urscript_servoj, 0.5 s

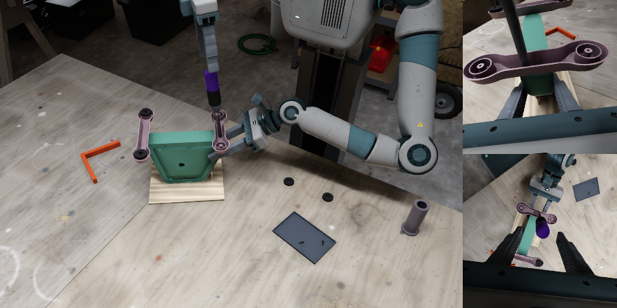R joints 121 33 -103 107 -61 81 111, 540 -111 425, -2 11 -99, 65 75 7, 70. L joints 38 25 -72 119 -164 53 34, 539 -110 120, 51 -69 -52, -80 -60 0, 47. Torso joints 747. Base. Camera 1266 409 976, -61 -38 -70, -53 85 0
servoj([2.1125, 0.5760, -1.8061, 1.8677, -1.0695, 1.4158, 1.9328]) # right
rq_move(116) # right
servoj([0.6716, 0.4350, -1.2493, 2.0854, -2.8691, 0.9165, 0.5973]) # left
rq_move(161) # left
set_torso([0.747])
set_base([0.000, 0.000, 0.0000])

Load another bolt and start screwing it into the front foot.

servoj([2.0306, 0.5964, -1.8539, 1.9796, -1.2003, 1.2808, 2.0082]) # right
servoj([0.6719, 0.4341, -1.2487, 2.0854, -2.8691, 0.9180, 0.5985]) # left
rq_move(182) # left
set_base([0.000, 0.000, 0.0004])
